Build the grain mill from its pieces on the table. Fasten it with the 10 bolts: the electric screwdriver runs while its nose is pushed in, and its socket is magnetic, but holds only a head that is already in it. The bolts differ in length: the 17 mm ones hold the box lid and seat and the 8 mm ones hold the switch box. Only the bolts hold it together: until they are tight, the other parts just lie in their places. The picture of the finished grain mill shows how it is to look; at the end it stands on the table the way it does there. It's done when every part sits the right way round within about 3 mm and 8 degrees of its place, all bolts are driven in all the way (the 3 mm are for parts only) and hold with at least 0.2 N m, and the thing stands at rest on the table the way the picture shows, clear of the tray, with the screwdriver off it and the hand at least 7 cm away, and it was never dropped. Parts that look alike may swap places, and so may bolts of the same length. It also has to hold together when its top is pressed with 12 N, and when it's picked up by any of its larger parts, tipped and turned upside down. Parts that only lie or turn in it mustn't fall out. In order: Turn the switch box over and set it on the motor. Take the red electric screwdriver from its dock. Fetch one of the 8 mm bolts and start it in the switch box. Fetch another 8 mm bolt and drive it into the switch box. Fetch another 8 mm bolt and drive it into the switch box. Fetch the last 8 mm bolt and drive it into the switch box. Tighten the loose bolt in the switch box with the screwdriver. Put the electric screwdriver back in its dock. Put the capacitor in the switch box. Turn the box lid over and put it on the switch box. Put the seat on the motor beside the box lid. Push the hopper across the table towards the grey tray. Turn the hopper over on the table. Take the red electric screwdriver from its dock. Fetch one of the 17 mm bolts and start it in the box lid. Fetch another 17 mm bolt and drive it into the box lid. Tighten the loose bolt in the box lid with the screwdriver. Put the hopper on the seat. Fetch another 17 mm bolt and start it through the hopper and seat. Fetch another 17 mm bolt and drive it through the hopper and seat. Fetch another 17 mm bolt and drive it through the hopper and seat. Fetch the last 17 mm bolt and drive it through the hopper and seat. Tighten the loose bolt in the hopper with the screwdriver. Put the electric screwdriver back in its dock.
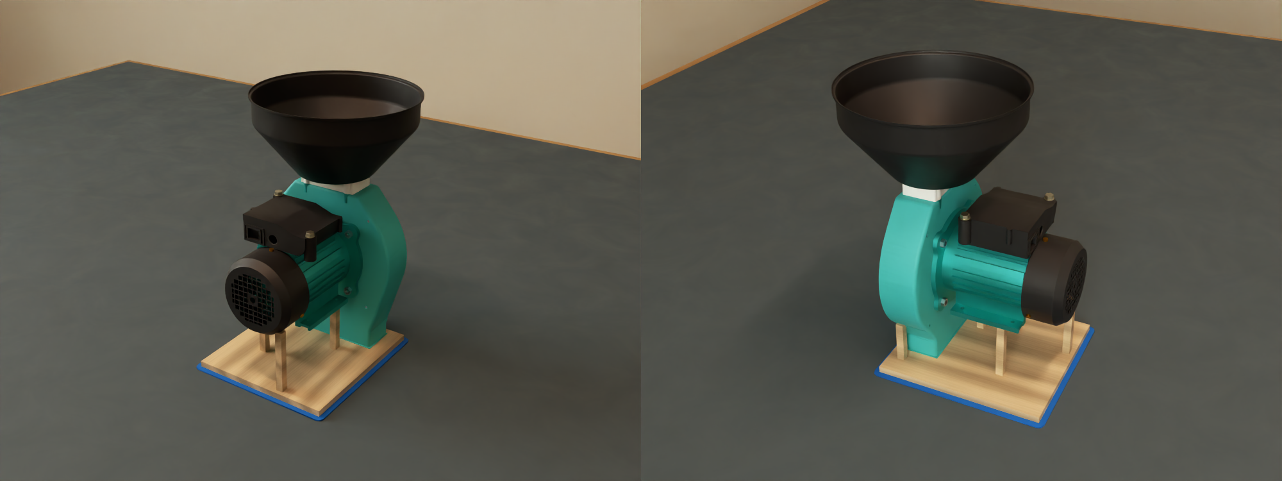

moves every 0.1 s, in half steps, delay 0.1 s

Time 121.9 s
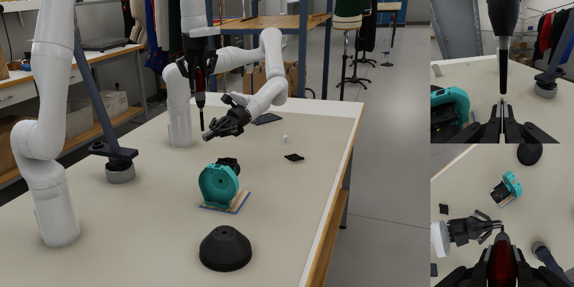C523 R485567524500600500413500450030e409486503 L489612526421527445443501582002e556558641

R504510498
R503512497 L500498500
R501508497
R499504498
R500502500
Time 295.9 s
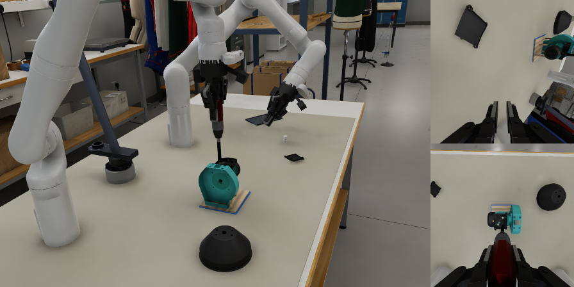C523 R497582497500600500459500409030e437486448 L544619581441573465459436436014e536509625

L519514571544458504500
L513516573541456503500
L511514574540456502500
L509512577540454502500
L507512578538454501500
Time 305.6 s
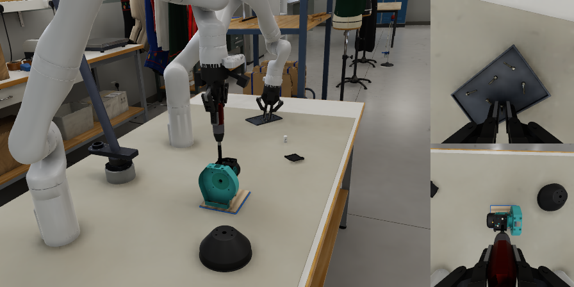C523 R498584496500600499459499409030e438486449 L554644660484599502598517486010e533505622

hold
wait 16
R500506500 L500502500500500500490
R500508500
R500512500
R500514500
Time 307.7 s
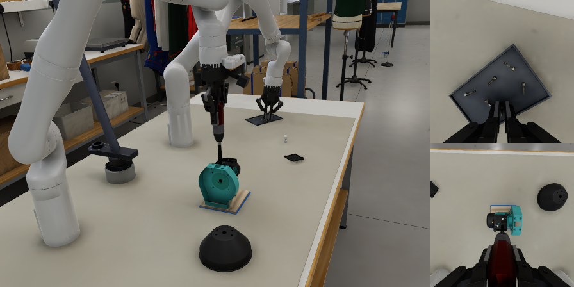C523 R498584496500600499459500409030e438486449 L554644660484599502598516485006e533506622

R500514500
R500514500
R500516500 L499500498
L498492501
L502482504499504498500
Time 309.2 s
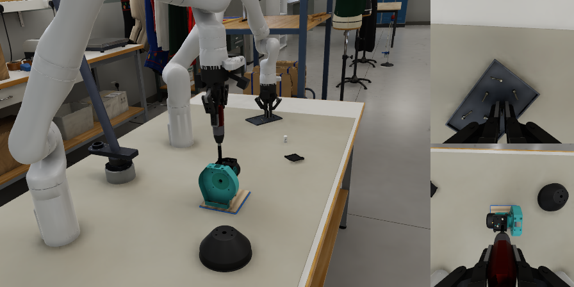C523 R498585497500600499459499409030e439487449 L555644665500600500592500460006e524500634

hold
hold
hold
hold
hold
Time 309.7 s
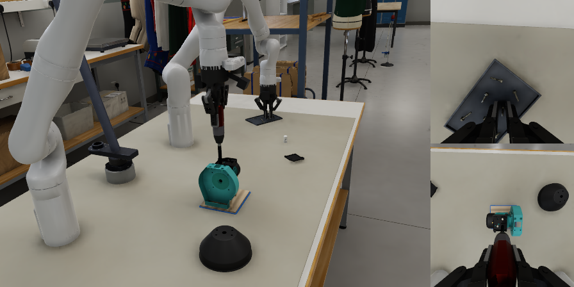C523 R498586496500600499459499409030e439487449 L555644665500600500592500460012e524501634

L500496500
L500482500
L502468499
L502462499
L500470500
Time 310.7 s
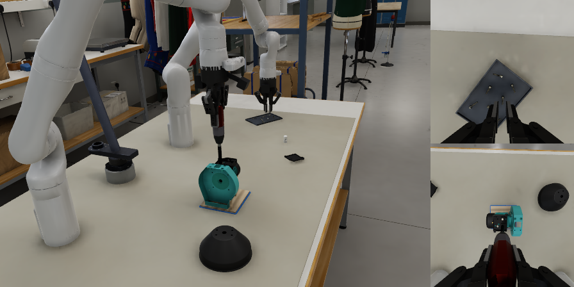C523 R498586496500600499459499409030e439487449 L555637665500600500592500460012e520497632

hold
hold
L500494500500498500500
L499482498500496500500
L498476496500486500500
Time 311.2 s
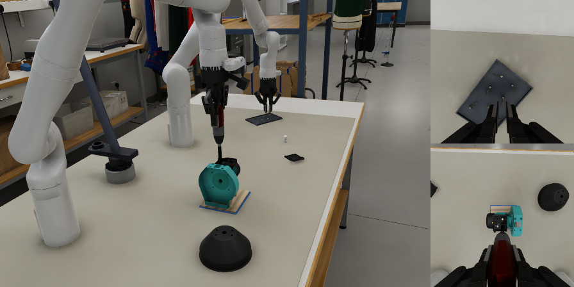C523 R498586496500600499459499409030e439487449 L555636665500600500592500461012e520496631

L493484494500468500500
L486494493500454500503
L483498492500448500500
L485498491500446500500
L483500492500446500494
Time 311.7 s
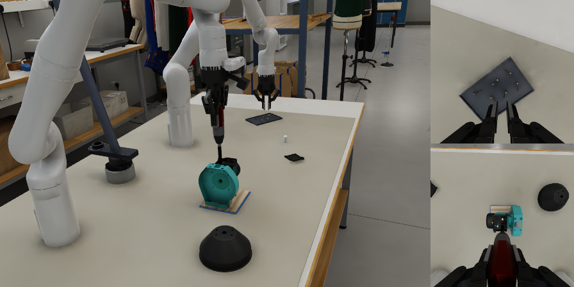C523 R498586496500600499459499409030e439487449 L553633663500600500600500495015e519494625

L481500493500446500500
L481500493500446500500
L489506494500452500500
L489516496501462502500
L492524497499476503500
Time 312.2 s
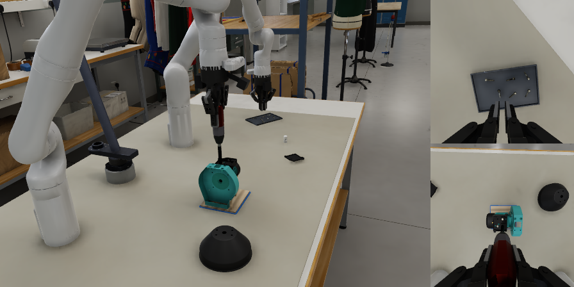C523 R498586496500600499459499409030e439487449 L550633662501600500592499538008e520494621

L497524497500490500500e510510513
L500518500500498500500
L500508500
hold
hold
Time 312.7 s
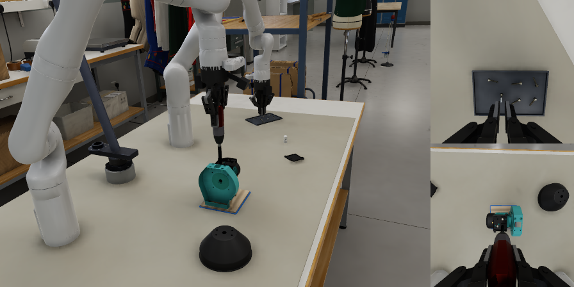C523 R498586496500600499459499409030e439487449 L549638661500600500588500548008e523496622

hold
hold
hold
hold
hold
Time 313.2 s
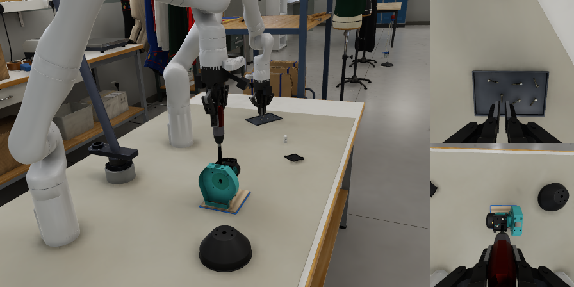C523 R498586496500600499459499409030e439487449 L549638661500600500588500548008e523496622

hold
hold
hold
hold
hold
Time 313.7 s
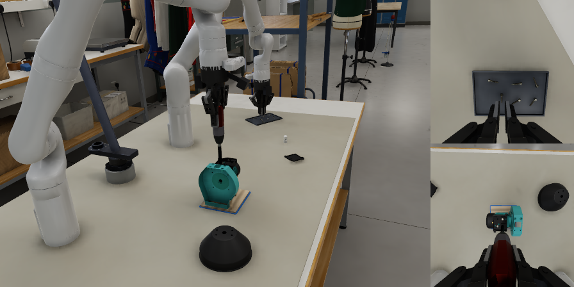C523 R498586496500600499459499409030e439487449 L549638661500600500588500548008e523496622

hold
hold
hold
hold
hold
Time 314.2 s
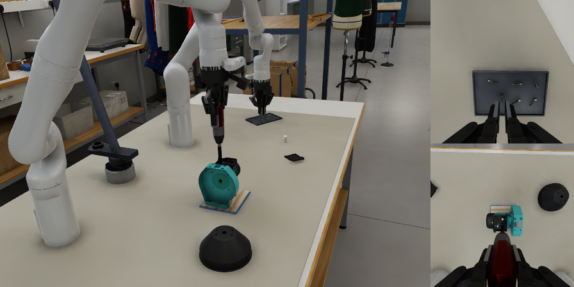C523 R498586496500600499459499409030e439487449 L549638661500600500588500548008e523496622

hold
hold
hold
hold
hold
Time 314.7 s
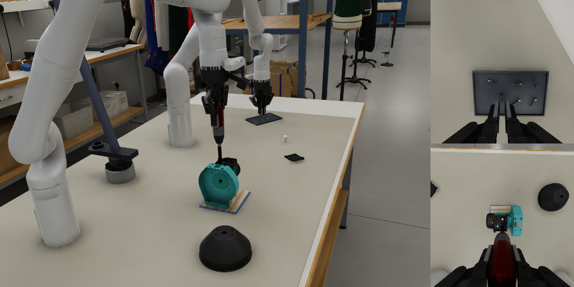C523 R498586496500600499459499409030e439487449 L549638661500600500588500548008e523496622

hold
hold
hold
hold
hold
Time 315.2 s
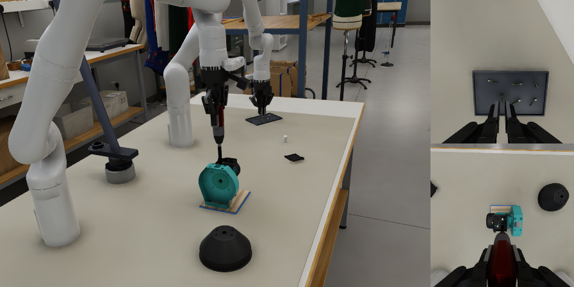C523 R498586496500600499459499409030e439487449 L549638661500600500588500548008e523496622

hold
hold
hold
hold
hold
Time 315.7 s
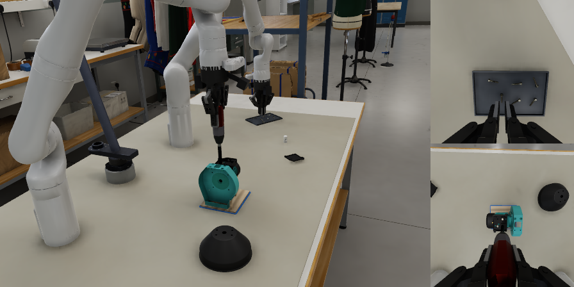C523 R498586496500600499459499409030e439487449 L549638661500600500588500548008e523496622

hold
hold
L502506499
L502516499
L499526498500502500500
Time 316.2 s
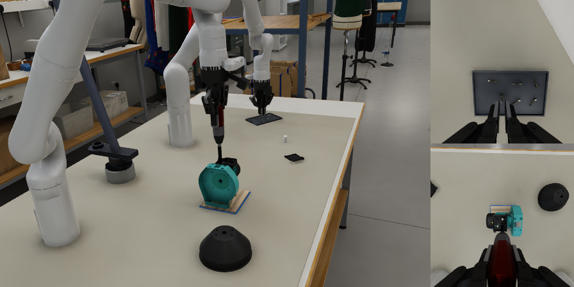C523 R498586496500600499459499409030e439487449 L549638661500600500588500548008e523496622

L497526499
L500522500500502500500
L500518500
L500514500
hold
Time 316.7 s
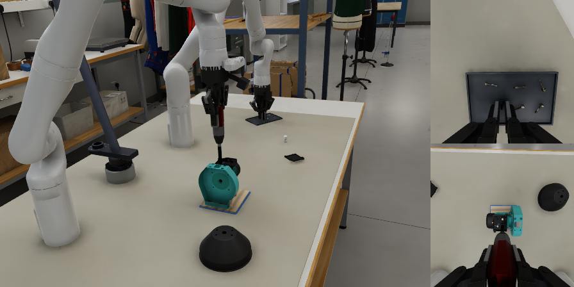C523 R498586496500600499459499409030e439487449 L549644661500600500588501547008e526500625

L500502500
hold
hold
hold
hold
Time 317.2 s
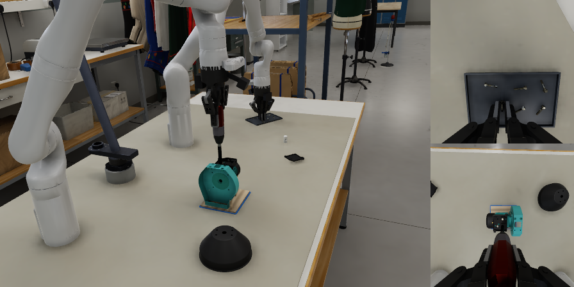C523 R498586496500600499459499409030e439487449 L549645661500600500588500547008e526500625

hold
hold
hold
hold
hold
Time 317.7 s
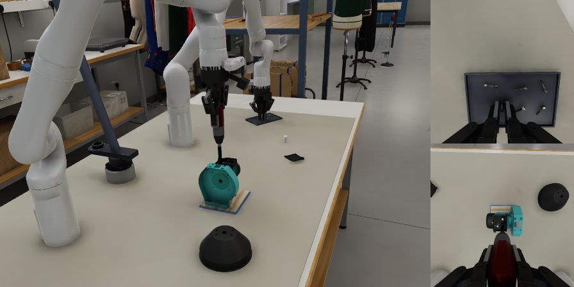C523 R498586496500600499459499409030e439487449 L549645661500600500588500547008e526500625

hold
hold
hold
hold
hold
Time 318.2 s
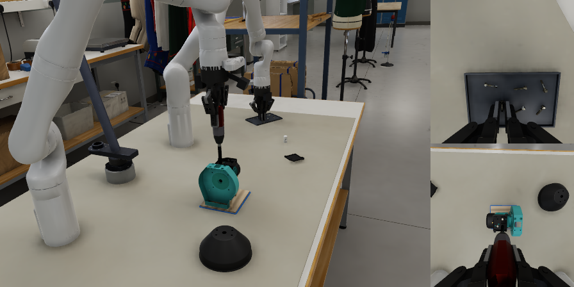C523 R498586496500600499459499409030e439487449 L549645661500600500588500547008e526500625

L500502500500500500495
hold
hold
hold
hold
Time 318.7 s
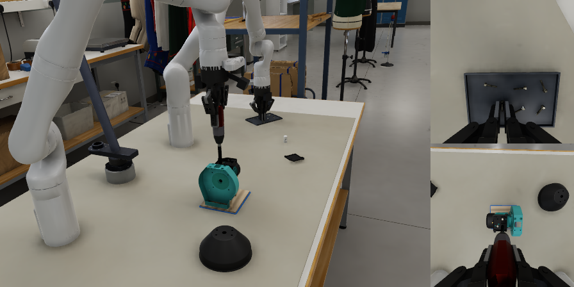C523 R498586496500600499459499409030e439487449 L549645661500600500588500547006e526500625

hold
hold
hold
L500500500
L500490500
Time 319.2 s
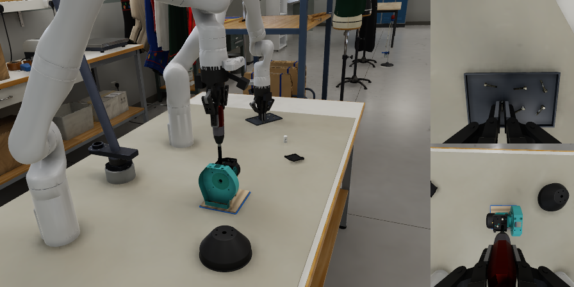C523 R498586496500600499459499409030e439487449 L549645661500600500588500547006e526500625

L499484503
L498484510
L493496514
L494504511
L497510503
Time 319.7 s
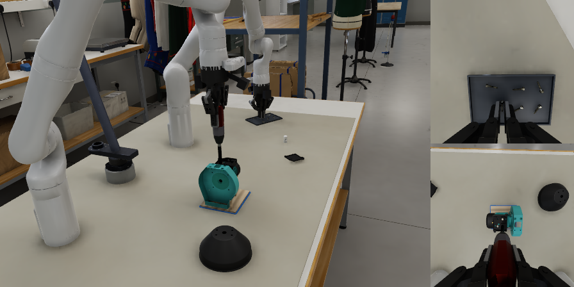C523 R498586496500600499459499409030e439487449 L548642663500600500588500547006e525499625

L499514498
L500512500500500500506
hold
L500502500
hold
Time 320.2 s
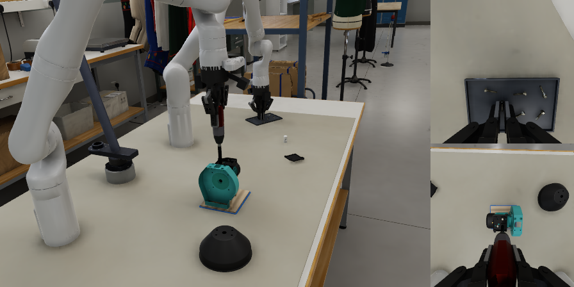C523 R498586496500600499459499409030e439487449 L548645663500600500588500547006e526500627

hold
hold
hold
hold
L500496500
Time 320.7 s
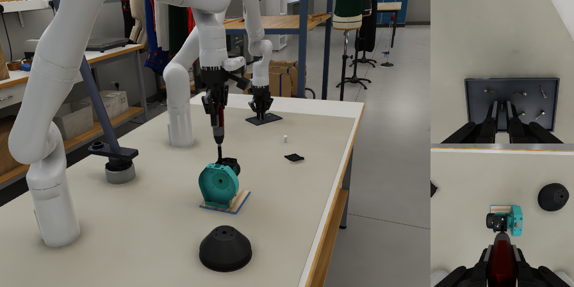C523 R498586496500600499459499409030e439487449 L548645663500600500588500547012e526500627

L500482500
L501468502
L501464502
L497472499
L500484500
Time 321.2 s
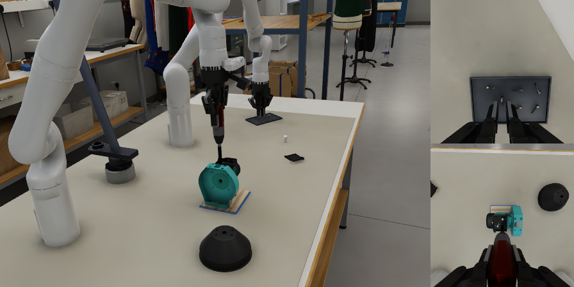C523 R498586496500600499459499409030e439487449 L548640663500600500588500547012e523497625

hold
L500500500
hold
hold
hold
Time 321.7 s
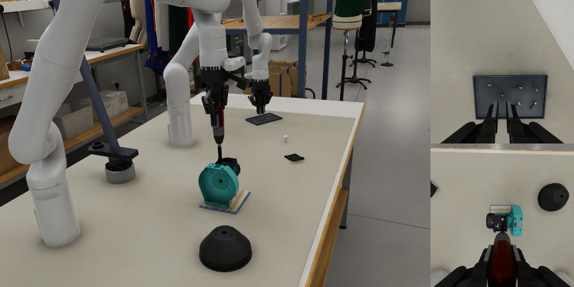C523 R498586496500600499459499409030e439487449 L548638663500600500588500547012e522496624

hold
hold
hold
hold
hold
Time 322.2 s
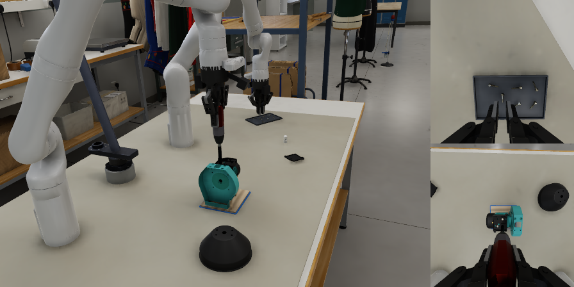C523 R498586496500600499459499409030e439487449 L548638663500600500588500547012e522496624

hold
hold
hold
hold
hold
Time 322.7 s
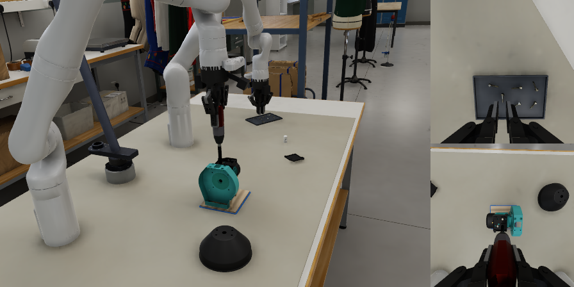C523 R498586496500600499459499409030e439487449 L548638663500600500588500547012e522496624

hold
hold
hold
hold
hold
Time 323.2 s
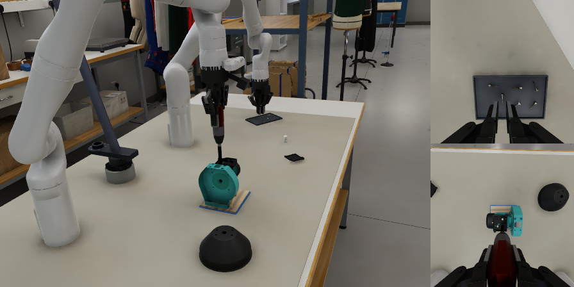C523 R498586496500600499459499409030e439487449 L548638663500600500588500547012e522496624

hold
hold
hold
hold
hold
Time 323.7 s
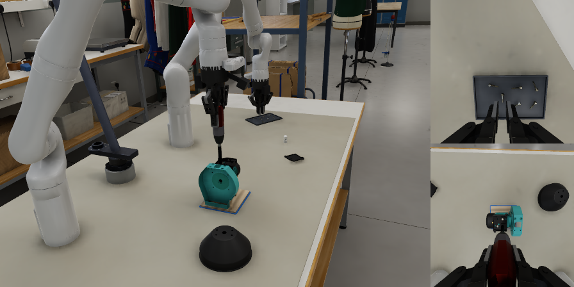C523 R498586496500600499459499409030e439487449 L548638663500600500588500547012e522496624

hold
hold
hold
hold
hold
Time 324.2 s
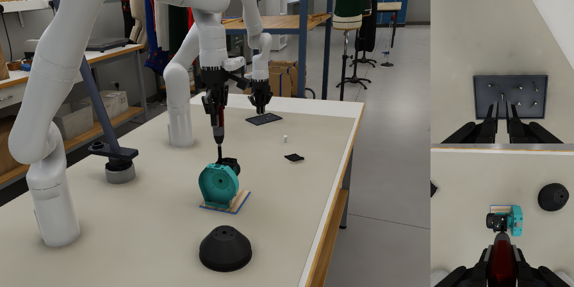C523 R498586496500600499459499409030e439487449 L548638663500600500588500547012e522496624

hold
hold
hold
hold
hold
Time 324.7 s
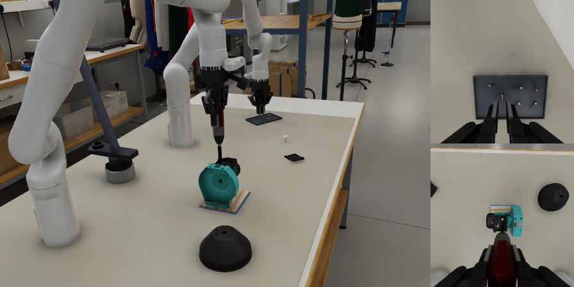C523 R498586496500600499459499409030e439487449 L548638663500600500588500547012e522496624

hold
hold
hold
hold
hold
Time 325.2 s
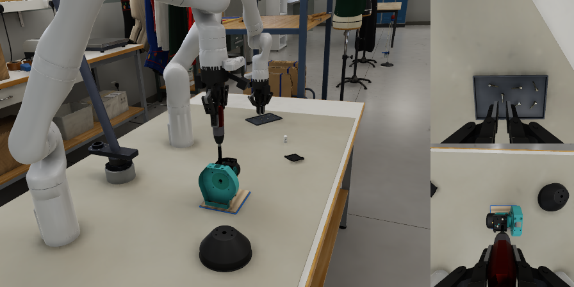C523 R498586496500600499459499409030e439487449 L548638663500600500588500547012e522496624

hold
hold
hold
hold
hold
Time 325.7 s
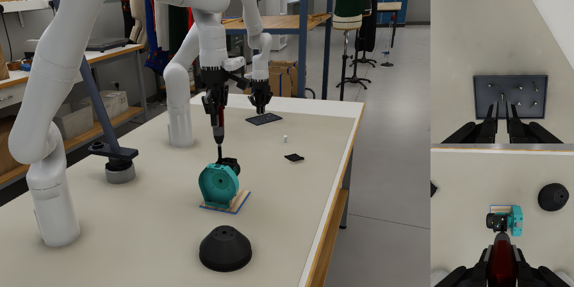C523 R498586496500600499459499409030e439487449 L548638663500600500588500547012e522496624

hold
hold
hold
hold
hold
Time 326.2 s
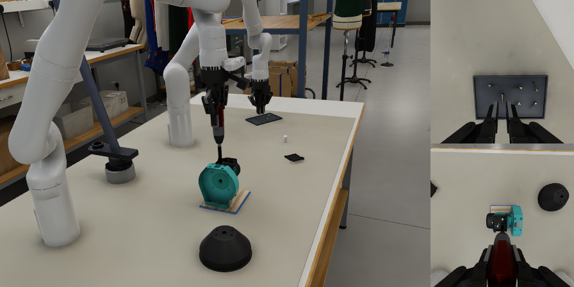C523 R498586496500600499459499409030e439487449 L548638663500600500588500547012e522496624

hold
hold
hold
hold
hold
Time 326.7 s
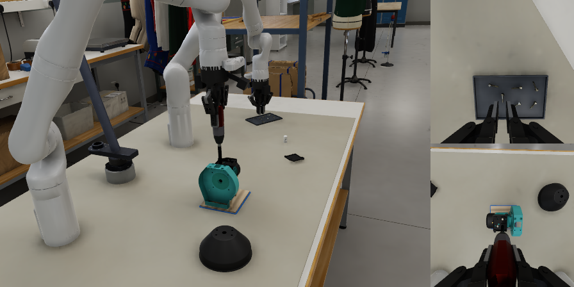C523 R498586496500600499459499409030e439487449 L548638663500600500588500547012e522496624

hold
hold
hold
hold
hold
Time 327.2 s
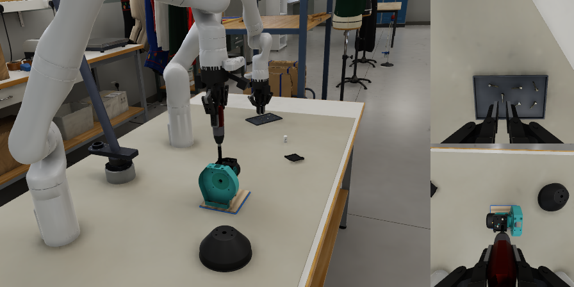C523 R498586496500600499459499409030e439487449 L548638663500600500588500547012e522496624

hold
hold
hold
hold
hold
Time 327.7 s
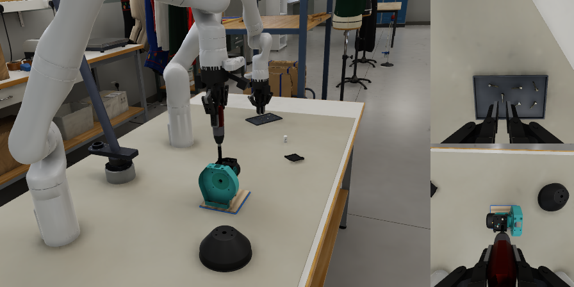C523 R498586496500600499459499409030e439487449 L548638663500600500588500547012e522496624

hold
hold
hold
hold
hold
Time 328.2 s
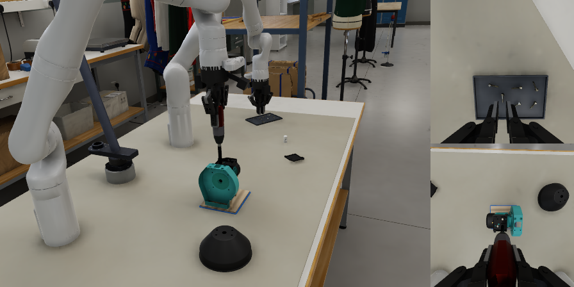C523 R498586496500600499459499409030e439487449 L548638663500600500588500547012e522496624

hold
hold
hold
hold
hold
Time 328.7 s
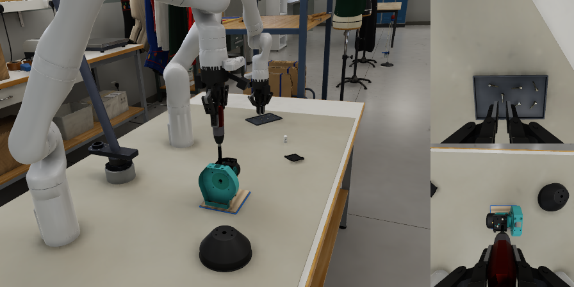C523 R498586496500600499459499409030e439487449 L548638663500600500588500547012e522496624

hold
hold
hold
hold
hold
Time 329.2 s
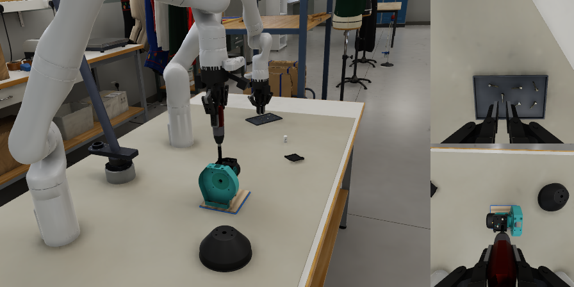C523 R498586496500600499459499409030e439487449 L548638663500600500588500547012e522496624

L500494500
L501484497
L502478486500500500503
L502482466500498500500
L503494457
